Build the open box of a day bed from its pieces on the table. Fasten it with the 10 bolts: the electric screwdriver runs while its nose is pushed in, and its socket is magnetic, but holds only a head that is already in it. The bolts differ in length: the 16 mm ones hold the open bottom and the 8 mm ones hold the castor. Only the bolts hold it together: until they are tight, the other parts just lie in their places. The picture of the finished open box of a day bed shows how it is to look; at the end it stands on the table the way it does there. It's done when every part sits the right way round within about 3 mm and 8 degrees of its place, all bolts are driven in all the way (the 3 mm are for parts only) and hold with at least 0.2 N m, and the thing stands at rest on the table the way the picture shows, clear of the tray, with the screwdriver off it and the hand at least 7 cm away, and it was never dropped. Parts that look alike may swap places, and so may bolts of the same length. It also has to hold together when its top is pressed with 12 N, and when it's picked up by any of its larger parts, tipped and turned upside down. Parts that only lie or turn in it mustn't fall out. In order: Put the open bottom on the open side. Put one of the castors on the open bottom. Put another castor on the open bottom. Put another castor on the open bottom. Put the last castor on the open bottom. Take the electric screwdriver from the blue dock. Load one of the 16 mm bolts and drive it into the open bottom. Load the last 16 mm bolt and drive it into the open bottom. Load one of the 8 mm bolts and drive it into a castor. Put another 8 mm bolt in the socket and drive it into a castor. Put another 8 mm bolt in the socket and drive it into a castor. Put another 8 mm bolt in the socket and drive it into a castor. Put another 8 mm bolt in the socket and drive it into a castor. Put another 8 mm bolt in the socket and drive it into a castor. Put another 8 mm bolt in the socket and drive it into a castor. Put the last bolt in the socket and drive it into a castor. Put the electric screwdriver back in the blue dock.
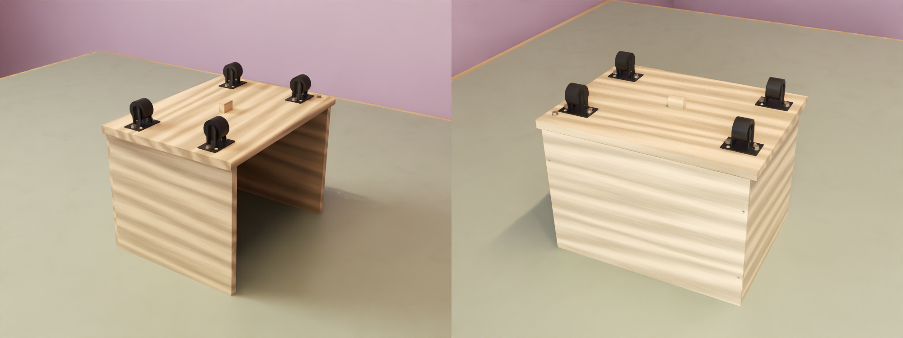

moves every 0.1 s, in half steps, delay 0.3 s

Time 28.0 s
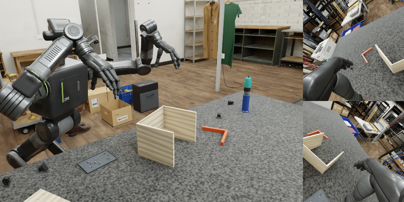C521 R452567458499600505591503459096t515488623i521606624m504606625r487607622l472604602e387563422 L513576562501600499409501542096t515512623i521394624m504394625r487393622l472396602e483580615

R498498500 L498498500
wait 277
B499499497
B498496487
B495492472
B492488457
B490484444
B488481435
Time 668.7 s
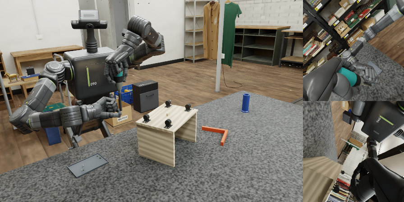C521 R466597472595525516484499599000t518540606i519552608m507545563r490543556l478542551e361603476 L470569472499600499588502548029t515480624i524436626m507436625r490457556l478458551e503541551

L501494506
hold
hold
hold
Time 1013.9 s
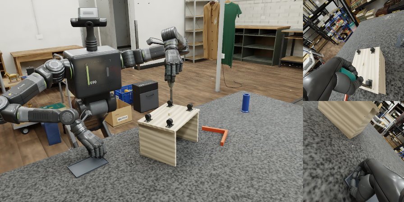C521 R431652471500600506592502460000t518537607i519554609m506543574r490540566l479539560e332593481 L522583521499600495492504600011t533464621i524439624m506436625r489458555l478459550e543554611

Rm500500497r500500497l501501498
Rt500503499m500500497l500501498
Rm500500497r499501498l500501498 L508508506t484485495
Re500512508
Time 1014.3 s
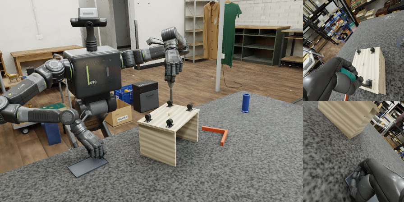C521 R431652471500600506592502460000t518536606i519554608m507543571r491540563l479539557e332593481 L522583521499600495492505600011t533464621i523439624m506436625r489458555l478459550e543554611

Rm500501498r500501499
Rr500501499
hold
hold
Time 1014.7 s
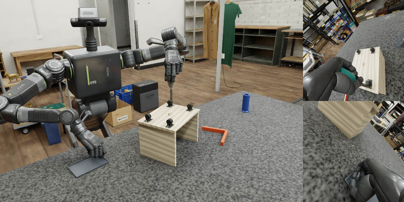C521 R431652471500600506592502460000t518536606i519554608m507543568r490541560l479540554e332593481 L522583521498600495492504600012t533464621i523439624m506436625r489458555l478459550e543554611

hold
hold
Rt500501499i500499499
Rt500499500i500501500
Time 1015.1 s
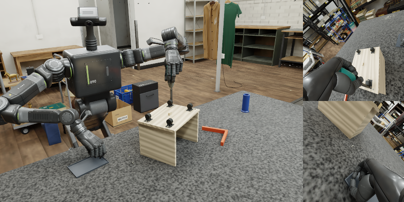C521 R431652471500600506592502460000t518536606i519553608m507544566r490541559l479540554e332594482 L522583521498600495492504600012t533464621i523439624m506436625r489458555l478459550e543553612

hold
Rt500498500i500502500
Rt500497500i500503500
Rt500498500i500504500
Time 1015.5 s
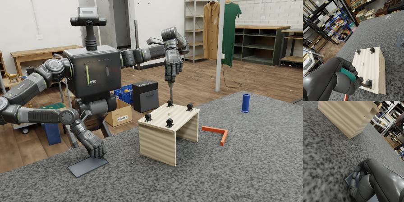C521 R431652471500600506592502460000t518536606i519554608m507544566r490541559l479540554e332594482 L522583521498600495492505600012t533464621i523439624m506436625r489458555l478459550e543553612

Rt500500501i499504501
Rt500501500 Lt483486495
Ri499502501
Ri500502501
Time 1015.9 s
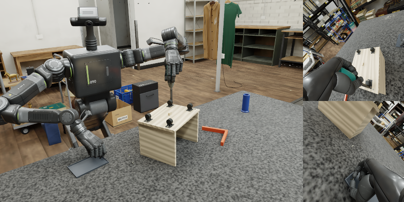C521 R431652471500600506592502460001t518533606i519555607m507544566r490541559l479540554e332594482 L522583521498600495492505600012t533464621i523439624m506436625r489458555l478459550e543553612

hold
hold
Ri500501501
hold
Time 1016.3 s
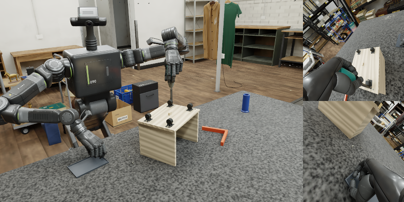C521 R431652471500600506592502460002t517534606i519558608m507544566r490541559l479540554e332594482 L522583521498600495492505600012t533464621i523439624m506436625r489458555l478459550e543553612

hold
Ri500500501
Lt483485496
R502500502
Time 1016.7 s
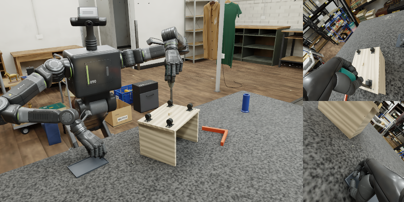C521 R431652471500600506592502460002t517534606i519558608m507544566r490541559l479540554e332594482 L522583521498600495492504600012t533464621i523439624m506436625r489458555l478459550e543553612

hold
hold
hold
R500494500
